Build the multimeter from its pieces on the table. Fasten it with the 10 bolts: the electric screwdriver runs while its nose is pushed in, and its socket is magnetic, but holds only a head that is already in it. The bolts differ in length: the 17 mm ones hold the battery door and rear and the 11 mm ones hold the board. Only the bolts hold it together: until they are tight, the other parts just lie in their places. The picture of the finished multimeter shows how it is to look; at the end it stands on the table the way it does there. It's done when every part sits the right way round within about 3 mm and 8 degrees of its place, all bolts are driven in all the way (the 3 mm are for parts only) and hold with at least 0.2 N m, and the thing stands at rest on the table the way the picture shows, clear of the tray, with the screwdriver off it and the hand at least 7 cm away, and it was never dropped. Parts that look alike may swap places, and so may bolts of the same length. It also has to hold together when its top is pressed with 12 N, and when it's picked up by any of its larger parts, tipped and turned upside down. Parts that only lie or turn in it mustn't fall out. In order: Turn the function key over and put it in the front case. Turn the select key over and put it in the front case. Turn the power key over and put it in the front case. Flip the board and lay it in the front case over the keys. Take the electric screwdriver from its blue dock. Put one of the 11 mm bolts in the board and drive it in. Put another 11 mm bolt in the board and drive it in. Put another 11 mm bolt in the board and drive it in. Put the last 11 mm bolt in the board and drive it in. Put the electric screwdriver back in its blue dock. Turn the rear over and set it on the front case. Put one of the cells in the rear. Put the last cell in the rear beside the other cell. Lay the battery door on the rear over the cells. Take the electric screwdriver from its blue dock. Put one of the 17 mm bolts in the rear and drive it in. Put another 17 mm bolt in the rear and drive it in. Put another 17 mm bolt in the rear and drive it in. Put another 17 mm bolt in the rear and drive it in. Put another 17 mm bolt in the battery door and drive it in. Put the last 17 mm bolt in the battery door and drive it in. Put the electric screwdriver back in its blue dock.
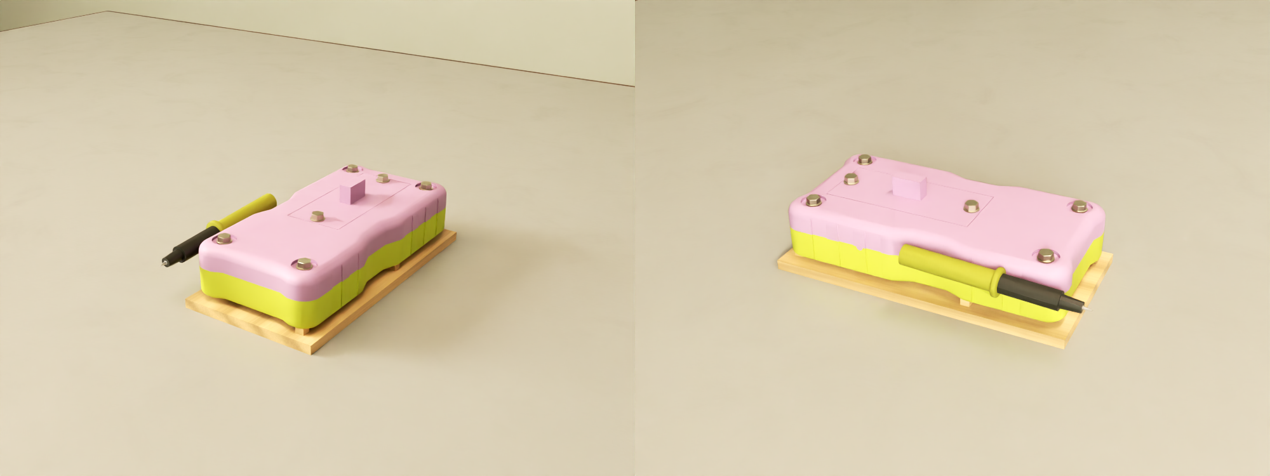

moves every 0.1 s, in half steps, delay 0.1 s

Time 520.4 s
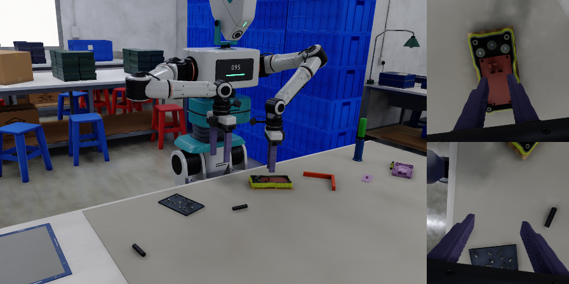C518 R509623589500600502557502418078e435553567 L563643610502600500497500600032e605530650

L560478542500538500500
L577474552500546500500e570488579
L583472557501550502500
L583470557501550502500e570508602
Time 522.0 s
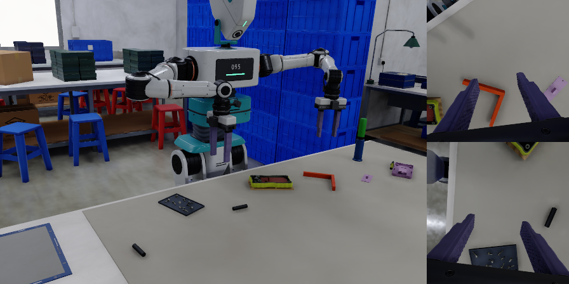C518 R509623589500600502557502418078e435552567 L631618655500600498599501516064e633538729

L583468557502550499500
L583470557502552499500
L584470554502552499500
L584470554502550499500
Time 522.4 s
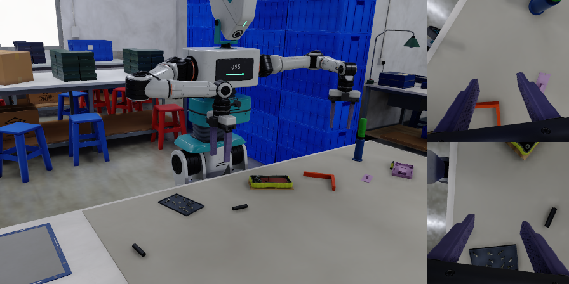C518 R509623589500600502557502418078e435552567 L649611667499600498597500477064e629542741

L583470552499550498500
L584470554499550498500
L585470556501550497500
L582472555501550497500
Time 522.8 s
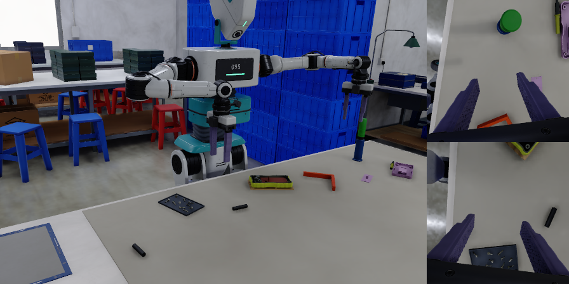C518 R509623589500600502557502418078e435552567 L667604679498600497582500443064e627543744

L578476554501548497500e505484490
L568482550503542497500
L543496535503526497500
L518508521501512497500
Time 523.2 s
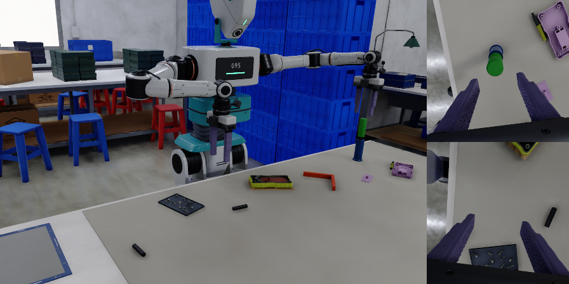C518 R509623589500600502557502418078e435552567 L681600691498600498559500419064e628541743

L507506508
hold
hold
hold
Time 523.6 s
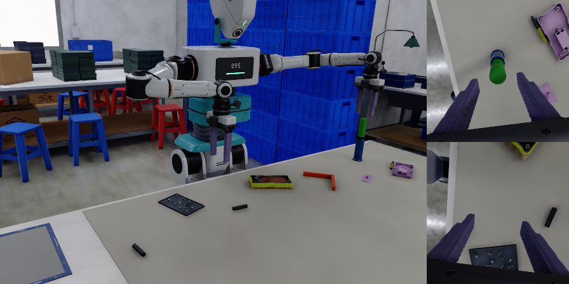C518 R509623589500600502557502418078e435552567 L683601693499600498557499418064e628541743

L500500500
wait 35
L500506500
L501516502
L499532503
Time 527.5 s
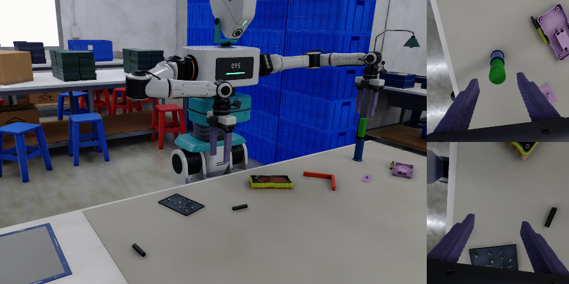C518 R509623589500600502557502418078e435552567 L683601693499600498557499418064e628541743

L498548501
L500558500
L500564500
L501562502
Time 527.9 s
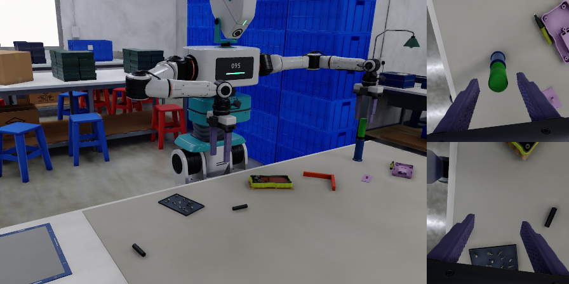C518 R509623589500600502557502418078e435552567 L683611693499600499557500418064e628543744

L501556502
L500540500
L500522500
L500510500
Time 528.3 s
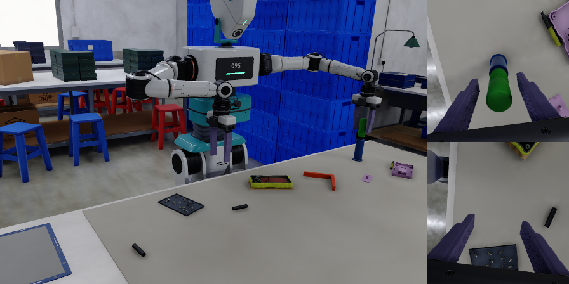C518 R509623589500600502557502418078e435552567 L683623693499600499557500418064e628544743

hold
hold
L500500500
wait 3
L500500500500500500460
L500500500500500500460
L500500500500500500460
hold
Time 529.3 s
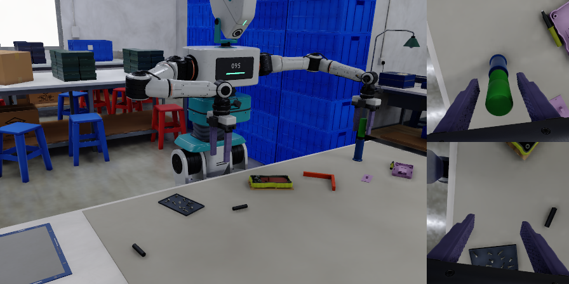C518 R509623589500600502557502418078e435552567 L683624693499600498557499418064e628544743

L500500500500500500460
L500500500500500500460
hold
hold
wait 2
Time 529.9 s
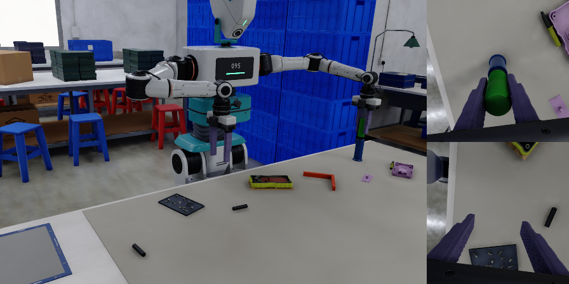C518 R509623589500600502557502418078e435552567 L683624693499600498557499418032e628544743

hold
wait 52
R494506496500510500497 L499496503
R483516489500526500500 L499490503
R467526480502546499500 L499470503
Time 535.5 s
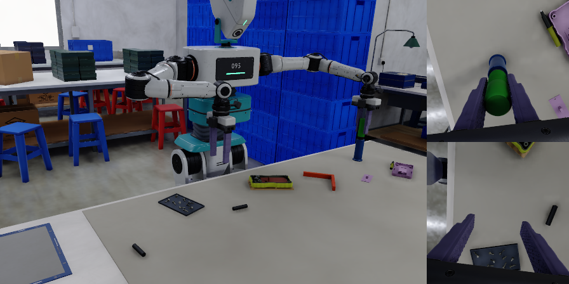C518 R508624588500600502552502415078e435552567 L683624693499600498557499418032e628544743

R453536471500564500500 L499448503
R444544463500576500497 L499428498
R443546461500580500500 L501416497
R443546461500580500497 L501410497
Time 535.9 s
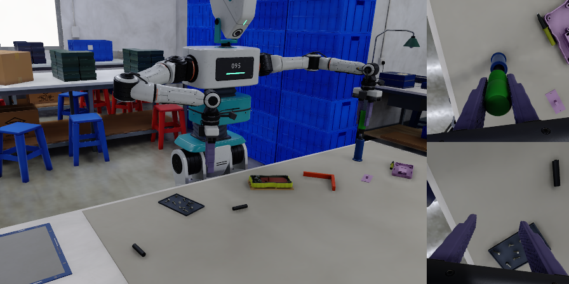C518 R497632581501600503504502400072e424554572 L683612694499600498557499418032e627544744

R444546463500580500500 L499410498
R444546463498580501497 L488422490502498499500
R444546463498578501500 L466444478502496499500
R443546461500578500497 L444468463500494500500
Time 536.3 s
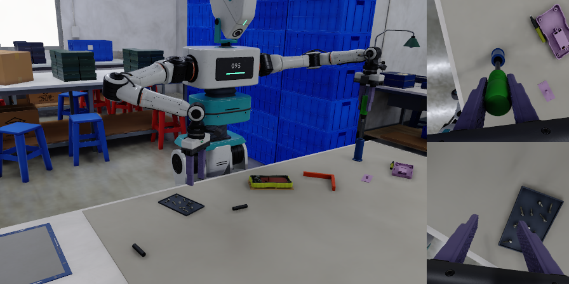C518 R484643572501600501446502416066e413555579 L681594692499600499558499418032e628541743

R443546461500580500500 L423490454498492501500
R451540465498572501497 L411502445499490503500
R461530474498554501500 L407506445501490502500
R475518484498532501497 L408506442501490502500
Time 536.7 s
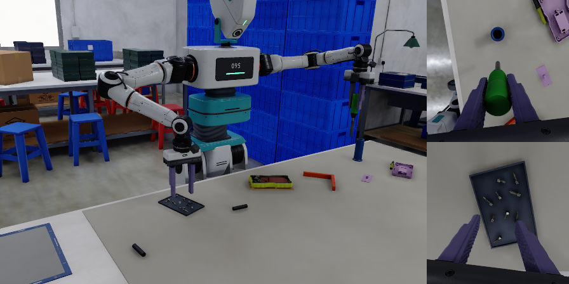C518 R471652564502600500409502458060e406554584 L664592682500600499563499422032e627542745

R489508493500514500500 L408506442499490503500e504490492
R499502498500504500497 L408504442498488501500
L408504442498488501500
R500500500500498500497 L407506441499490503500e512480470
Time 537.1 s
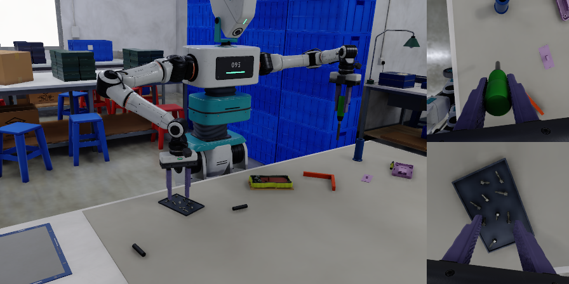C518 R469654562502600500405501468054e406554585 L644593670501600499569499428032e628540743

L407504441499490503500
R500500500500500500497 L408502442499490503500
L408508442499490503500e513468444
R500500500500500500497e498498501 L408508442498490501500
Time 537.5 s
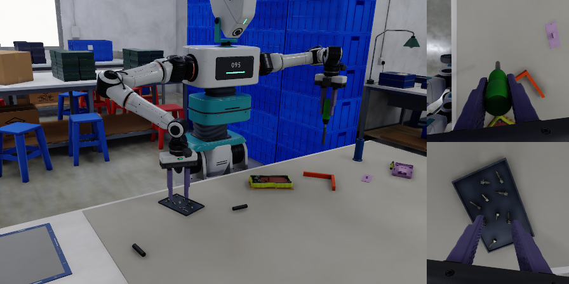C518 R469654563501600500405501467048e406554585 L624595657500600499575499433032e631536734

L408506442498490501500
R500500500500500500497 L406506441499490503500
L407508441499490503500
R500500500500500500497 L408506442499488503500
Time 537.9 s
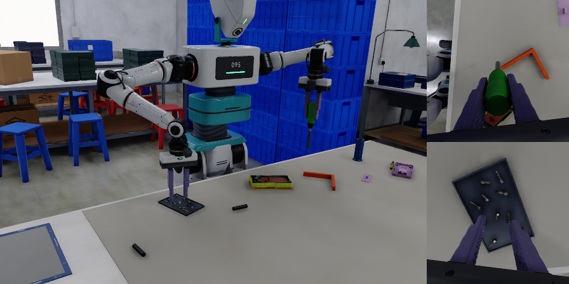C518 R469654563501600500405501467042e406554585 L604597645500600499580499439032e633527718

L406504443499488503500
R500500500499500498497 L406506443498490501500
R500500500 L408506442498490501500e469474400
R498500501500500500497e500500500 L409504444499490503500
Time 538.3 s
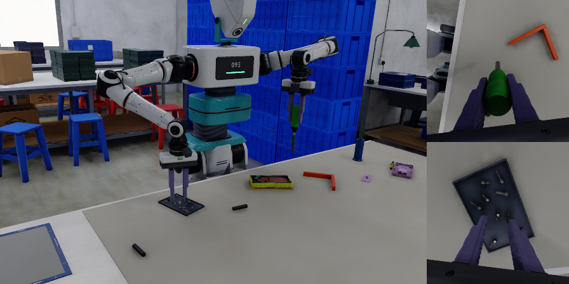C518 R469654562502600500405502467036e406554585 L584598633501600498584499446032e631521696

L408502442499490503500
R502498499500500500497 L407502441498490501500
L408504442498490501500
R500500500500500500497 L417502448498490501500
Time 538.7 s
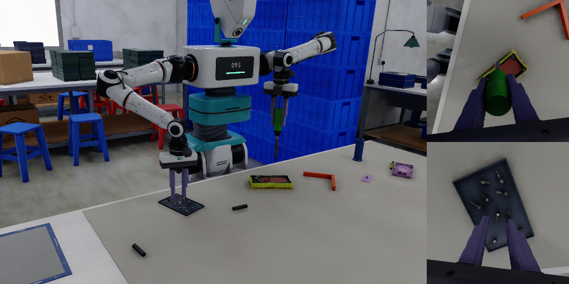C518 R469654563502600500405502467030e405553585 L564599620501600499588499453032e621517673

L437502462498492501500
R500500500500500500497 L461502476499496503500
L485500488
R500500500500500500497
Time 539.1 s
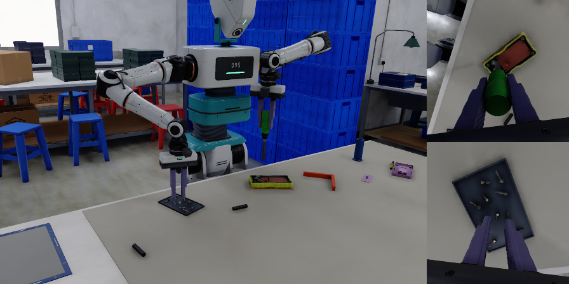C518 R469654562502600500405501467024e406553585 L552600613500600498590499457032e611516660

hold
R500500500500500500497
hold
R500500500500500500497
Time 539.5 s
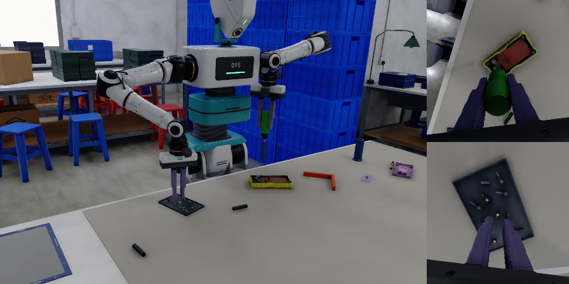C518 R469654562502600500405501467018e406554585 L552600613500600498590499457032e611516660

hold
R500500500500500500497
hold
hold
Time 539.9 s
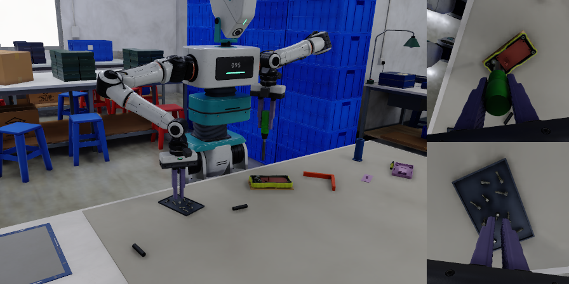C518 R469654562502600500405501467012e406554585 L552600613500600498590499457032e611516660

hold
hold
hold
R500500500500500500503
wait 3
R501500502500500500503
R501500502500500500497
R498500501
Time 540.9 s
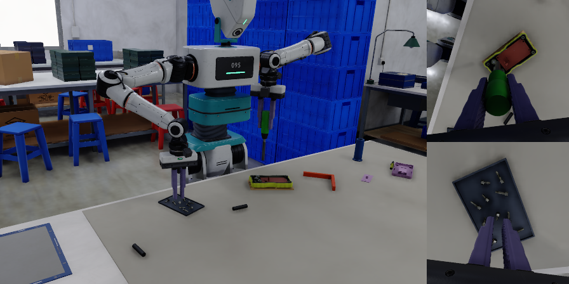C518 R469654563502600500405501467015e406554585 L552600613500600498590499457032e611516660

hold
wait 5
R500500500500500500503
hold
hold
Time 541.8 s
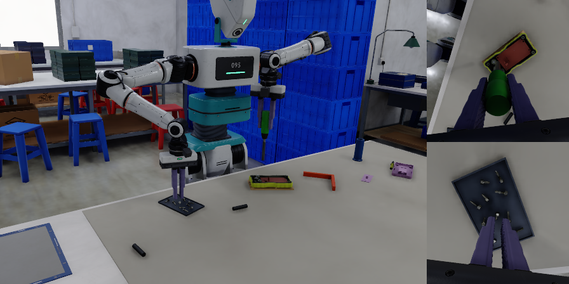C518 R469654563502600500405501467012e406553585 L552600613500600498590499457032e611516660

hold
R500500500500500500497
hold
hold
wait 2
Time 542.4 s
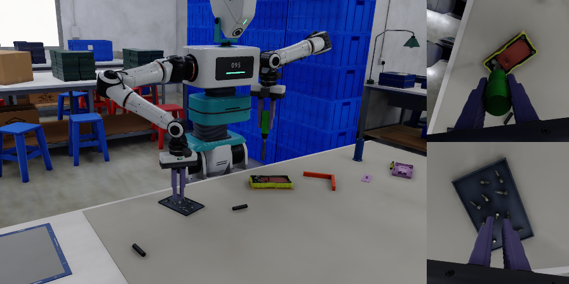C518 R469654563502600500405501467012e406554585 L552600613500600498590499457032e611516660

hold
hold
hold
R500500500500500500503
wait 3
R500498500500500500497
hold
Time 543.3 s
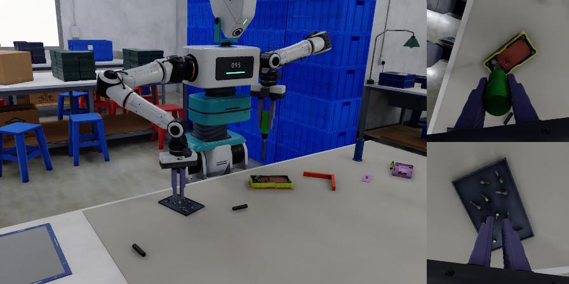C518 R469654562502600500405501467015e406554585 L552600613500600498590499457032e611516660

R500500500
hold
hold
hold
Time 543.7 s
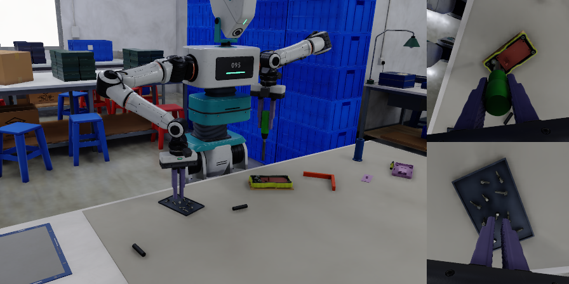C518 R469654562502600500405501467012e406554585 L552600613500600498590499457032e611516660

hold
hold
hold
R500500500500500500503
hold
hold
hold
R500500500500500500497
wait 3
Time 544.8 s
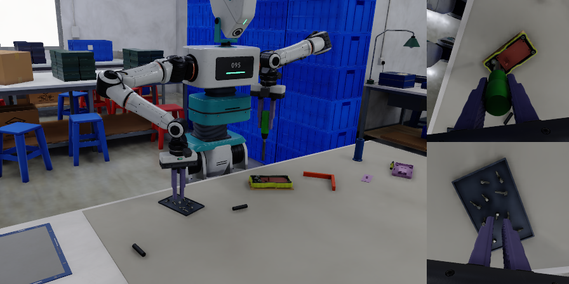C518 R469654562501600500405501467015e406554585 L552600613500600498590499457032e611516660

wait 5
R500500500500500500503
hold
hold
hold
R500500500500500500503
R500500500500500500503
R500500500500500500497
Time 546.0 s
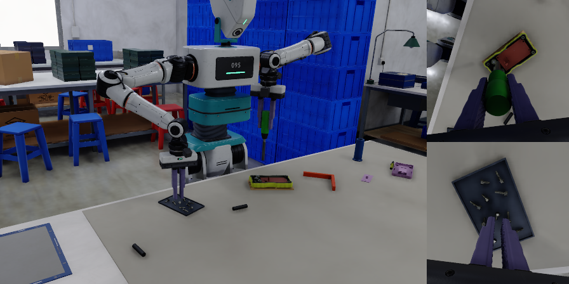C518 R469654562501600500405501467013e406554585 L552600613500600498590499457032e611516660

hold
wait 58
R501500502500500500503
hold
R501502502
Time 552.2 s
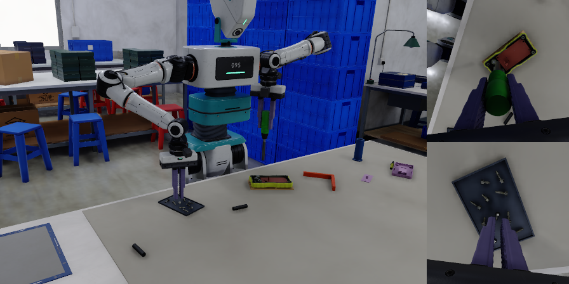C518 R469654563501600500405501467010e406554585 L552600613500600498590499457032e611516660

R501504502500502500500
R501506502500504500497
R501508502500504500500
R501510502500504500500
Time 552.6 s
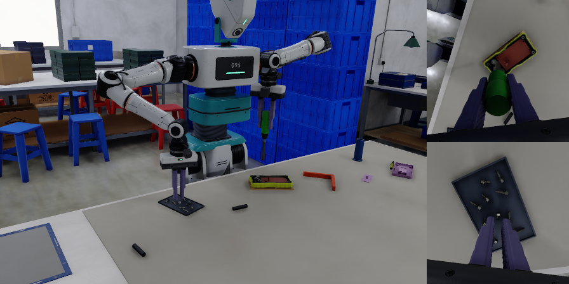C518 R469655563501600500405501469012e406554585 L552600613500600498590499457032e611516660

R501510502
R500512500
R500514500
R500512500
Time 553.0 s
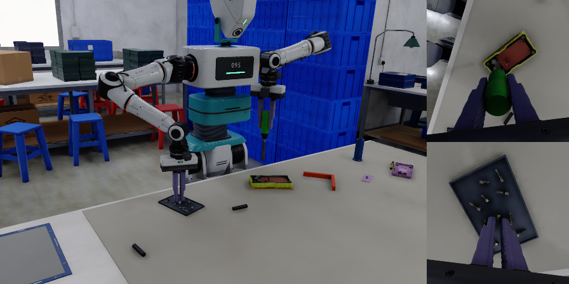C518 R469657563501600500404501471010e407555584 L552600613500600498590499457032e611516660

R500506500499500498503
hold
hold
hold
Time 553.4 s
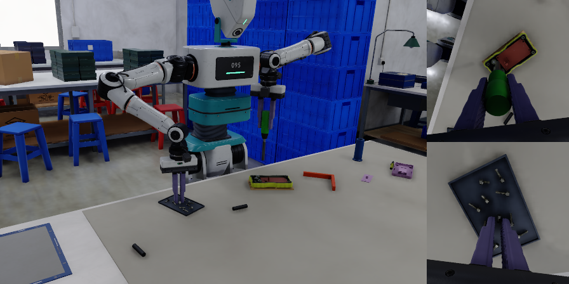C518 R469659563502600500404502470013e407555584 L552600613500600498590499457032e611516660

R500500500500500500497
hold
hold
hold
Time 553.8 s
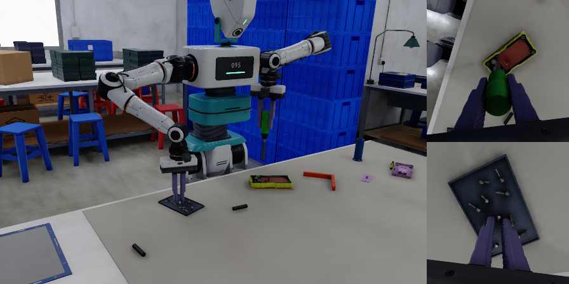C518 R469659563502600500404502470011e407555584 L552600613500600498590499457032e611516660

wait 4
R500500500500500500497
hold
R500500500500500500497
hold
R500502500500500500497
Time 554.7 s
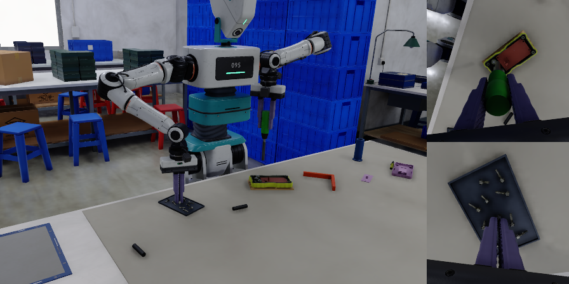C518 R469659563502600500404502470004e407555584 L552600613500600498590499457032e611516660

hold
hold
hold
hold
R500500500500500500504
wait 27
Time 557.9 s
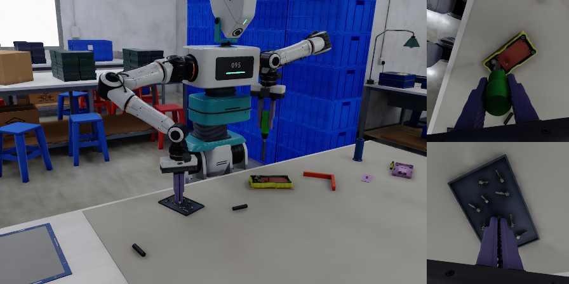C518 R469659563502600500404502471003e407555584 L552600613500600498590499457032e611516660

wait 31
R500492500
R501480502
R514470508497486499500
R533468515493468498500
R557474528490446495500
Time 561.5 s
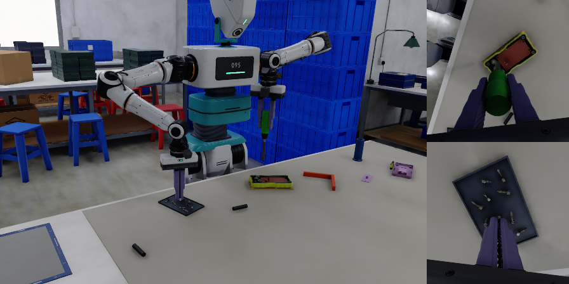C518 R470655564503600499406502466003e406554585 L552600613500600498590499457032e611516660

R578484537486428490500
R591488543484418487500e531512476
R595488548488416485500 Le496494501
R595486548491418482500 L500498500
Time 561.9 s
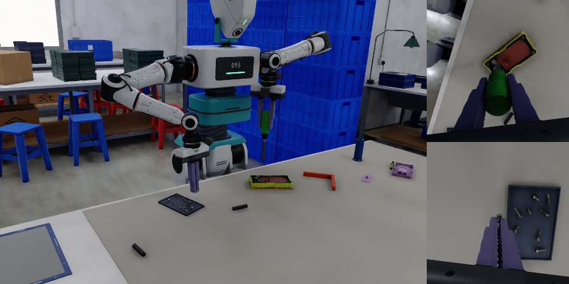C518 R487650571511599492434501425003e411556581 L552600613500600498590499457032e611517660

R592488551495418481500
R590488552497416480500
R590486552499416479500
R587488551504426475500
